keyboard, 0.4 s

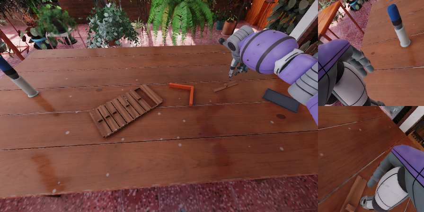R 391 394 547, 0 100 0, 91 0 41, 10, tips 15 29 125, 16 64 125, 6 44 74, -10 40 66. L -659 229 199, 5 100 -1, 55 -4 -83, 58, tips 15 -10 124, 21 -83 125, 4 -83 125, -12 -84 122. Base. Head -18 50. Camera 476, 0 77 64, 100 0 0

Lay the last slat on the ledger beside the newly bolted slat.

R> a1 f27 w2
